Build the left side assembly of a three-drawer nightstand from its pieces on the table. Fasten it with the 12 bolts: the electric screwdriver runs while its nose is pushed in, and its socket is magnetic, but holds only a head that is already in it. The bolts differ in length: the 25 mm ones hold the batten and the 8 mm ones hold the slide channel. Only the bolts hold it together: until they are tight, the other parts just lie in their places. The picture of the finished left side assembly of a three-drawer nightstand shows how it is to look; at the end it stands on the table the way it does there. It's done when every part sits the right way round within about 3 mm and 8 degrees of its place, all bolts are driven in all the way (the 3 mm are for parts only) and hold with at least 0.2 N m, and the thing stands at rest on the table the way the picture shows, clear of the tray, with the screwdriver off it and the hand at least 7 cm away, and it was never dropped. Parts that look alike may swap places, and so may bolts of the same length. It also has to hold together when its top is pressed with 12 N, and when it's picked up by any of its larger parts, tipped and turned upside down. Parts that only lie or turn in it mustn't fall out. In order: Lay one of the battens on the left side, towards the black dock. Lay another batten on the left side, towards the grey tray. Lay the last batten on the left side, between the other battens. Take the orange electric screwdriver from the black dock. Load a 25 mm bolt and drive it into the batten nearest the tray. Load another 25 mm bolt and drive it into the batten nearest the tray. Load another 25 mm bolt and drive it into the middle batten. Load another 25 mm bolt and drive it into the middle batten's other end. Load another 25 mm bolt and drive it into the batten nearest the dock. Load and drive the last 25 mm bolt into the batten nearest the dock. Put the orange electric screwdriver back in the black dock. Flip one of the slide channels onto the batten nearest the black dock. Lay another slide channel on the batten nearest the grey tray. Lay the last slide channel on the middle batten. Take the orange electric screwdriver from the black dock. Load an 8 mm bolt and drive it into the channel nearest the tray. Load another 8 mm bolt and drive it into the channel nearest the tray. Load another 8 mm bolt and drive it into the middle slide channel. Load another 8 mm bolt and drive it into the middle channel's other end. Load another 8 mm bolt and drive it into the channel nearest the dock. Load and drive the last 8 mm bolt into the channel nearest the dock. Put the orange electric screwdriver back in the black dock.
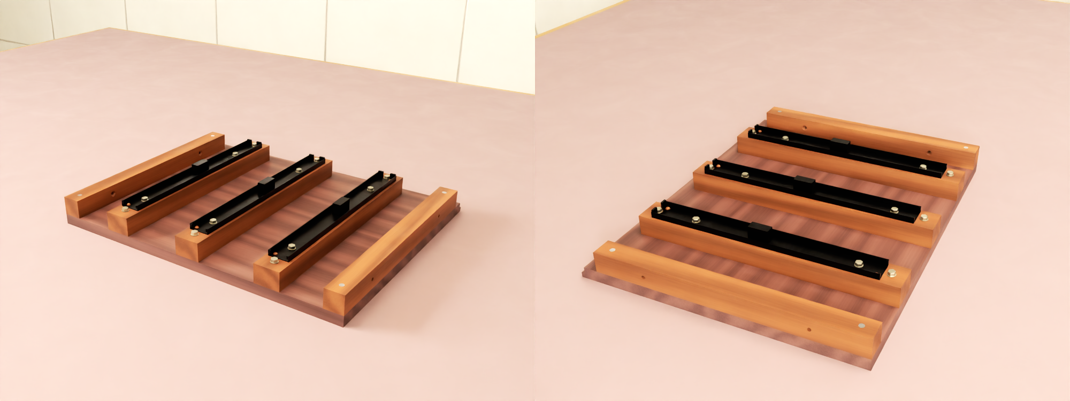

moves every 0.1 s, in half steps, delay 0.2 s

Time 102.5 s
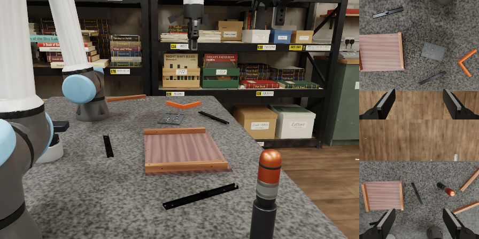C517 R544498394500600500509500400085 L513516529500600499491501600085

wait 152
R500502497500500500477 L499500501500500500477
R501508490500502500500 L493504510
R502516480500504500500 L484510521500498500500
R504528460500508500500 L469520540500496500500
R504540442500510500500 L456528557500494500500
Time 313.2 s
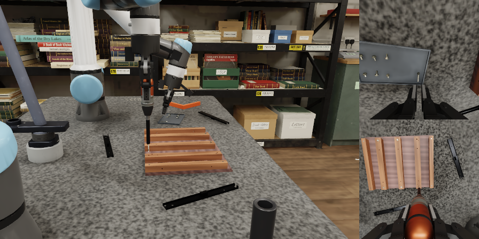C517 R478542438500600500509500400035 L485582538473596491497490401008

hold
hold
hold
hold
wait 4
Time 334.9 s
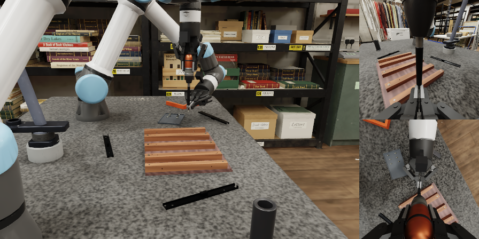C517 R509532513500600499589499455035 L511570515454534418413500549002

hold
R500498500
R500500500
R500502500
L500500500500500500514
L500500500500500500509
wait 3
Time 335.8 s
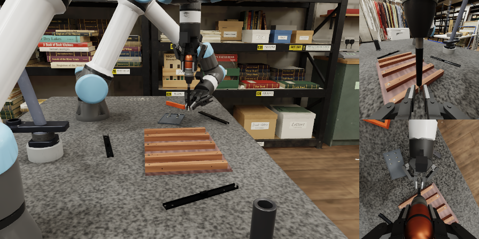C517 R509533513500600499589499455035 L511570515454534418413500549014

hold
hold
hold
hold
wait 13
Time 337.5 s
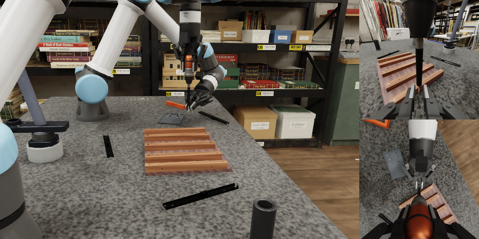C517 R509533513500600499589499455035 L511570516454534418413500549015

hold
hold
hold
hold
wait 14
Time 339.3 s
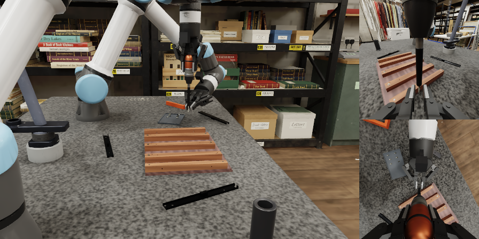C517 R509533513500600499589499455035 L511570516454534418413500549015

hold
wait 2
L506496508
L512492519
L522488539501504490500
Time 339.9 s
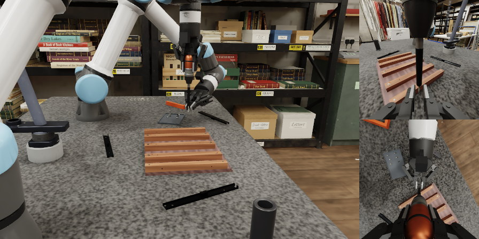C517 R509533513500600499589499455035 L511570516454534418413500549015

L532484554500508476500
R504498490500504500500 L535490551502518456500
R507500477500510500500 L529502540503528440540
R513500455501518501500 L524506533505534432540
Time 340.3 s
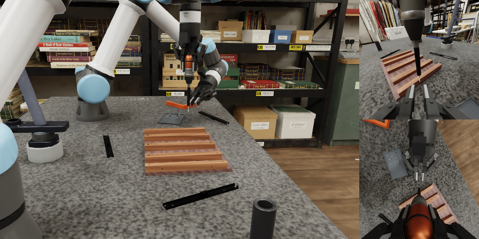C517 R509533513500600499589499455035 L516568523455539420415508551015

R520504434500526500500 L524506533507538430540
R524502417500534500500 L527506533508542434521
R524504408500538500500 L526506534510546439500
R527504405500538500500 L526506534511550440500
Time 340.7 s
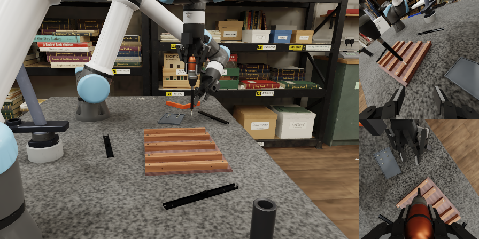C517 R513533501500600499581500441035 L523568533462564433447544572061

R528506404499538499500 L526506534514554443500
R528506404499538499500 L526506534517556445500
R528504404500538500500 L526504534519558450500
R528504404499538501500 L524504536520562454500
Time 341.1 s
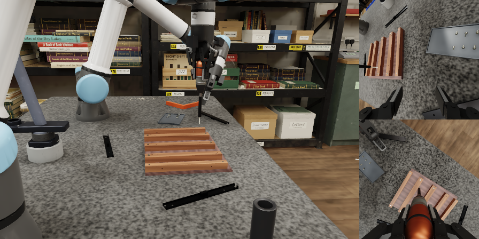C517 R519535480500600500560500420035 L528570540473584452499549587062

R528504404497538500500 L524504533523564456500
R527504405497538500500 L524504533527564462500
R525504410500538500500 L526504534528562466500
R521512427500534500500 L523504529526556475500
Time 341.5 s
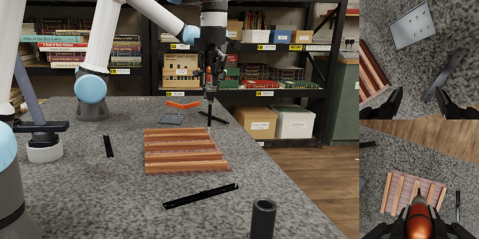C517 R525536460500600500535500406035 L534571548486596475552528581062

R515520448499528499500 L518502522523548480500
R507524471497518500500 L513502515518534486500
R502518491500510500500 L509502508511520491500
R500510500500506500500 L503502503506510497500
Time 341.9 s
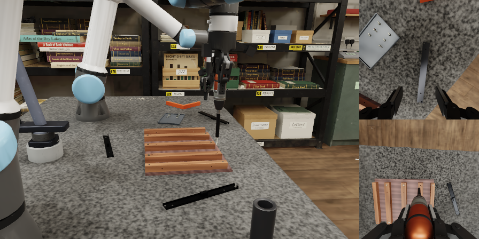C517 R529540445500600500512500401035 L538571554498600495582504557062

hold
hold
hold
hold
hold
